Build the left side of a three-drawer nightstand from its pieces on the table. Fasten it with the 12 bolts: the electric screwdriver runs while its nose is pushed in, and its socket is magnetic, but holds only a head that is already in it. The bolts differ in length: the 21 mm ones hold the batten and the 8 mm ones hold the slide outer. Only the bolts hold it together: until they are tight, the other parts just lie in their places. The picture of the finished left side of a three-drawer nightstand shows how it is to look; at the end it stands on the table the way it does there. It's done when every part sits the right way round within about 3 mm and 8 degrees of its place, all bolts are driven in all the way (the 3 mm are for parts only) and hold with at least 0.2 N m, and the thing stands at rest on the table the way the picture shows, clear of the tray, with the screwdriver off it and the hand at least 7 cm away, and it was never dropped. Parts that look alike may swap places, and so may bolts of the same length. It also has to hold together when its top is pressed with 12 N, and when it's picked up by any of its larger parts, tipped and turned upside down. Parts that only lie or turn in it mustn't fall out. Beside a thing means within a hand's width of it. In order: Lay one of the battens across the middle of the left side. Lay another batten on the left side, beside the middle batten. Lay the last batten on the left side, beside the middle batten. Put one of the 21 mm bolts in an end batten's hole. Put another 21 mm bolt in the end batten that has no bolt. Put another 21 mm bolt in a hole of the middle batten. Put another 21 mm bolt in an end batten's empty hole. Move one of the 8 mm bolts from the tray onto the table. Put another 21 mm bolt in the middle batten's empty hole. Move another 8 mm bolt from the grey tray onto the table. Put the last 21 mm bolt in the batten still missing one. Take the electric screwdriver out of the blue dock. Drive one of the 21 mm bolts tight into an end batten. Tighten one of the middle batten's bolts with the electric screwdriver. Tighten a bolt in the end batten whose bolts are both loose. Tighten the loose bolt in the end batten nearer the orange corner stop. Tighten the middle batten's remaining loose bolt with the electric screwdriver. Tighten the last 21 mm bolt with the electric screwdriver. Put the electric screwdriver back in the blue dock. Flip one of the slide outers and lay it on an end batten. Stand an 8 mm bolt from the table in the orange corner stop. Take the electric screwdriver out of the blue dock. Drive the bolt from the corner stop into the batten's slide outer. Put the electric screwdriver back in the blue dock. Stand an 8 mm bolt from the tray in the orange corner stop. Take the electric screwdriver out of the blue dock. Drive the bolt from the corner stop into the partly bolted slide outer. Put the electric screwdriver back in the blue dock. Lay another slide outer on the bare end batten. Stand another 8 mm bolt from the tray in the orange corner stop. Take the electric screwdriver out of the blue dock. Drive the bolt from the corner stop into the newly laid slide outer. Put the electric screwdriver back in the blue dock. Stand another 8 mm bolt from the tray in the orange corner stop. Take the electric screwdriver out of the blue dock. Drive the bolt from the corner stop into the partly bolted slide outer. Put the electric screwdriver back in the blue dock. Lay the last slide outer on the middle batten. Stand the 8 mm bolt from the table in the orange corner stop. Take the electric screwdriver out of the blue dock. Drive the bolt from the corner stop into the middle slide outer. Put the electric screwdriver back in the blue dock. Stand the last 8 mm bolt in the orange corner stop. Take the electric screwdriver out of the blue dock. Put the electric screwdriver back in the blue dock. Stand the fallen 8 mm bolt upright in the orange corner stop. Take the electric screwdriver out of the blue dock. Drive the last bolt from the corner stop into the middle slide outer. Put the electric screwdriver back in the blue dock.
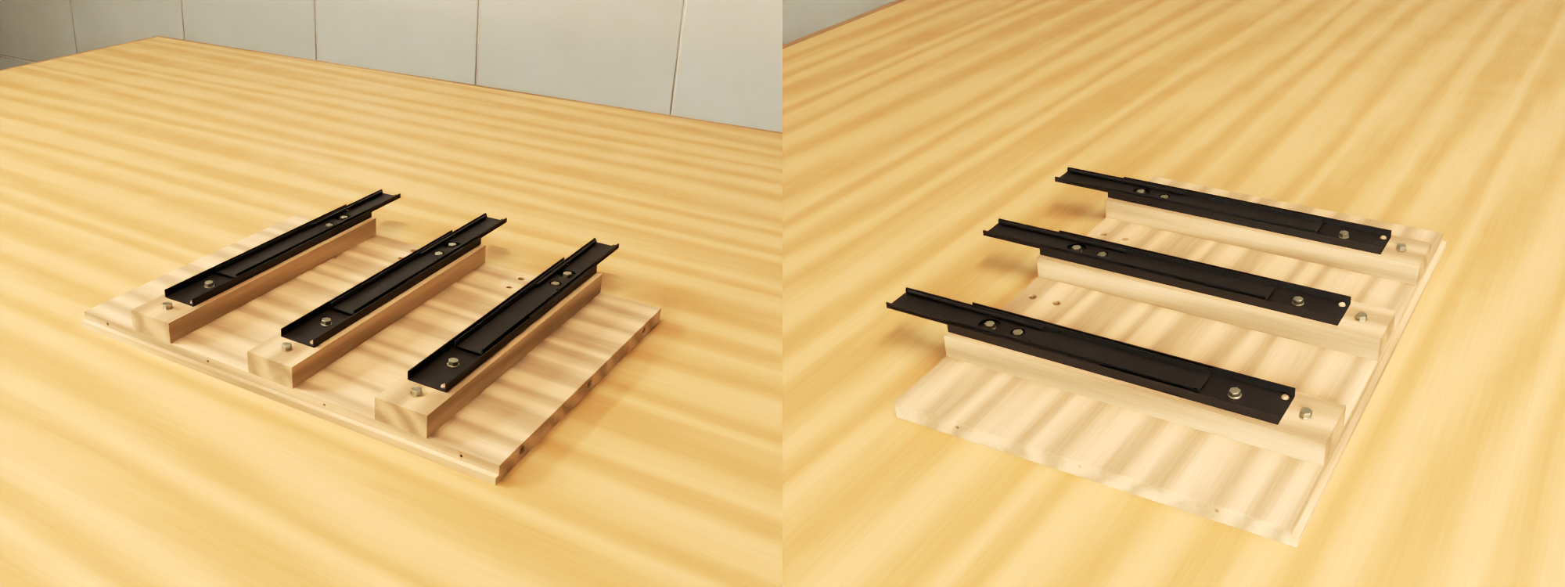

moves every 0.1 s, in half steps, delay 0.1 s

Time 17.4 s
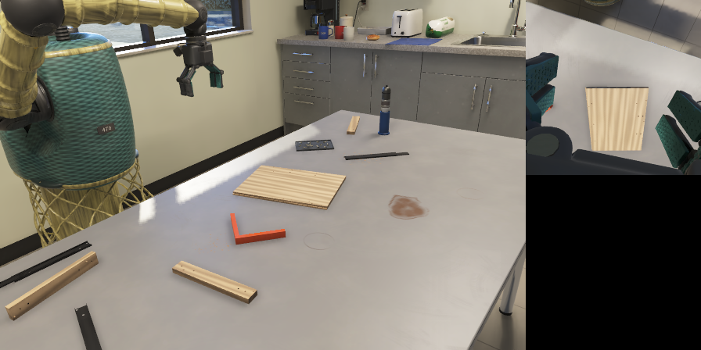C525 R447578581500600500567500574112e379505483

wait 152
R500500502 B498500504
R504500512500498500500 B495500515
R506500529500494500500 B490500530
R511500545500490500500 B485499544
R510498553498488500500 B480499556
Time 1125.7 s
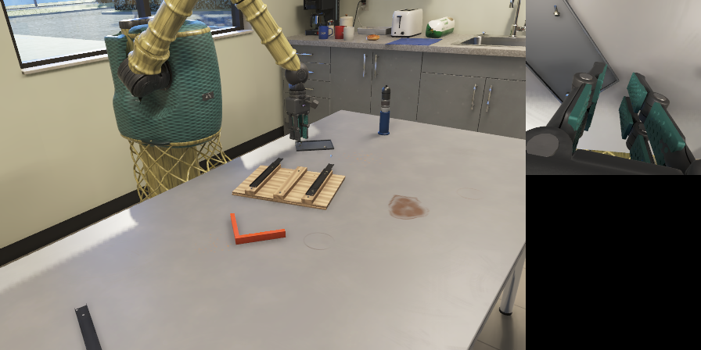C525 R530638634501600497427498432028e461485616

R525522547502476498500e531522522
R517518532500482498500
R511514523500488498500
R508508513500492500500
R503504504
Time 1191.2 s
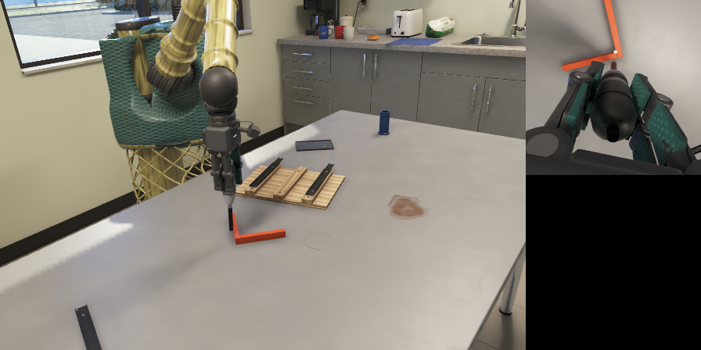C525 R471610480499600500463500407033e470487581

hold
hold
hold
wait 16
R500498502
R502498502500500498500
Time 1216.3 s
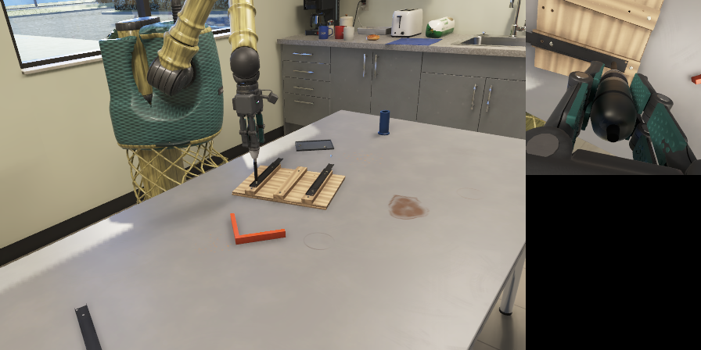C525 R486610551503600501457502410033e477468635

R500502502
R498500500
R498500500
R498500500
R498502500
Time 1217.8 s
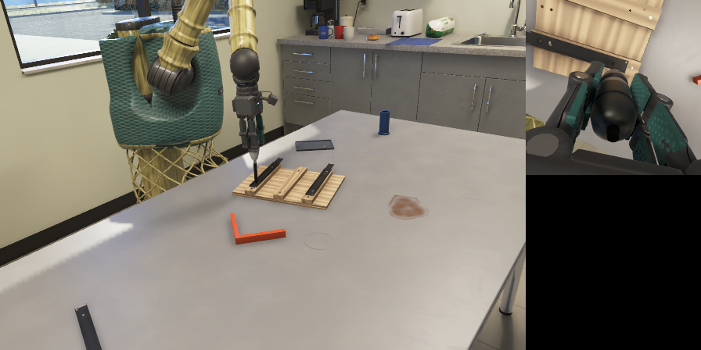C525 R485611551503600501457502410033e477468635

hold
hold
hold
hold
hold
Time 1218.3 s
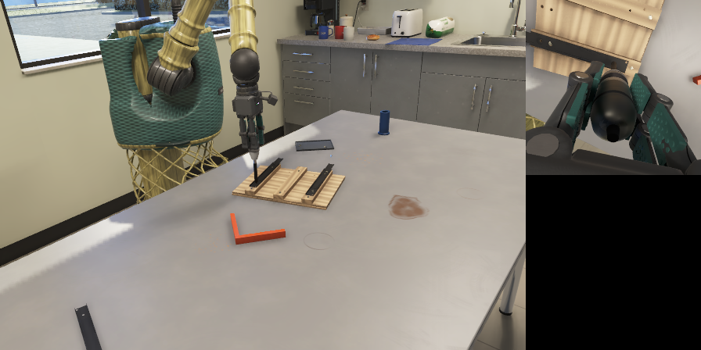C525 R486611551503600501457502410033e477468635

hold
hold
R500500500
R500502500
hold
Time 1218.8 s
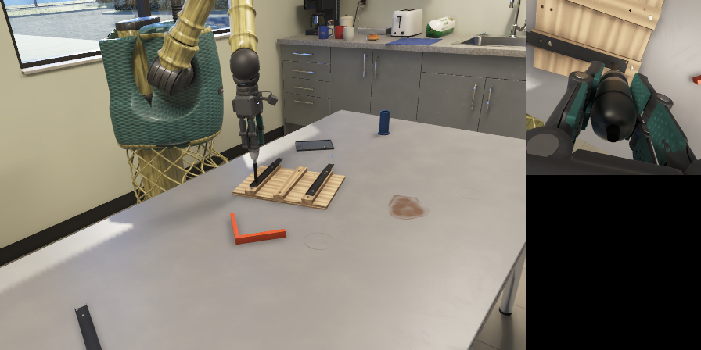C525 R486611551503600501457502410033e477468634

R500504500
hold
R500506502
R498506500
hold
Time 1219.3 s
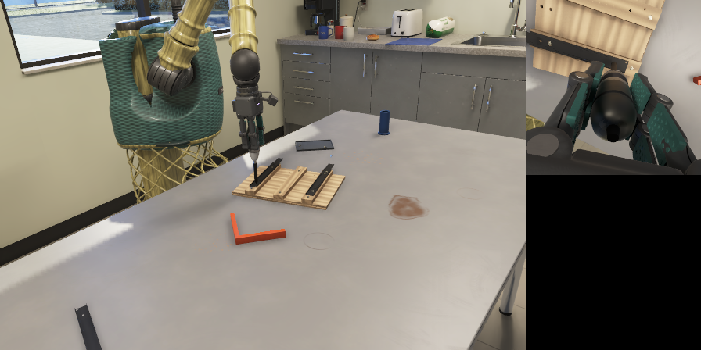C525 R486612551503600501458502409033e477468634

R498504498
hold
hold
R500504500
R500506500
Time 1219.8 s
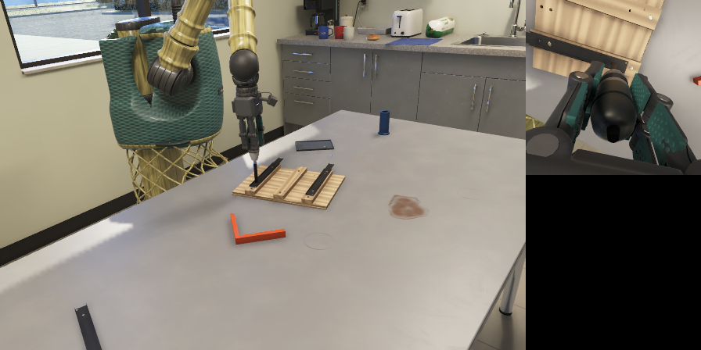C525 R485612550503600501457502410033e476468633

R500506502
hold
R502504502
R502504502
hold
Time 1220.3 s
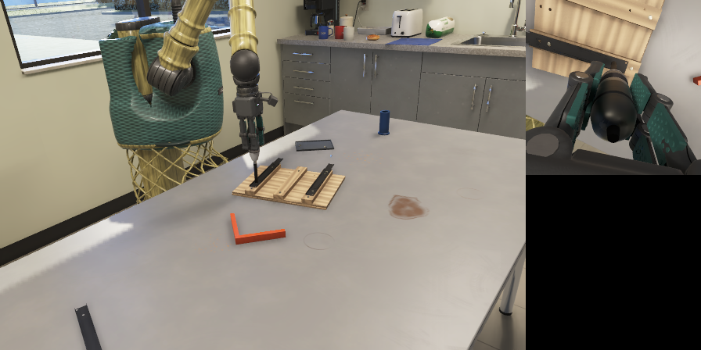C525 R486612551503600501457502410033e477468634

R501504504
hold
R498504502
hold
R498504500
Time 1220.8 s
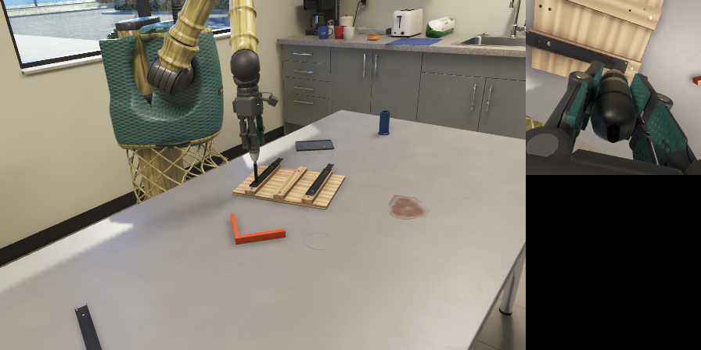C525 R486612551503600500458501409033e477468634

hold
hold
hold
R500504502
hold
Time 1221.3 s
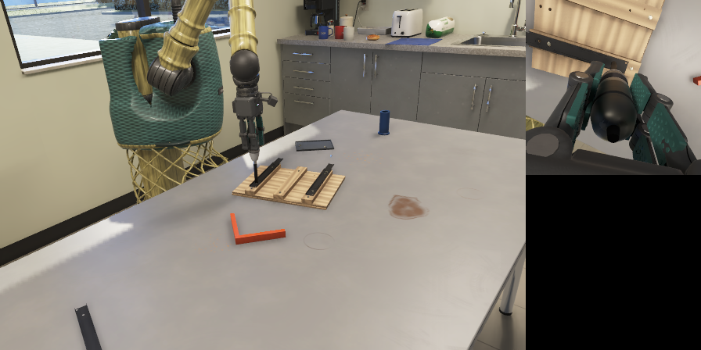C525 R485612551503600500457501409033e477468634

hold
hold
R500504502
hold
R500506502
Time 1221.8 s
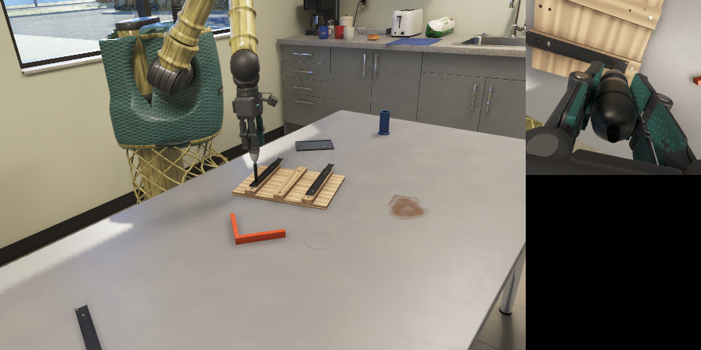C525 R486612551503600500457501409033e477468634

hold
R498506500
hold
hold
R500504502
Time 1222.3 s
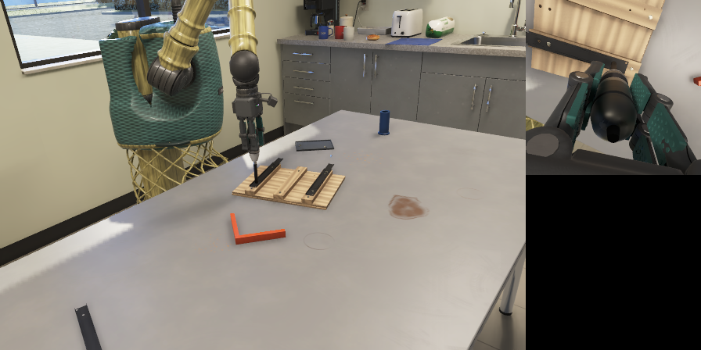C525 R485612551503600500458502409033e477468634

hold
R500506502
hold
hold
hold
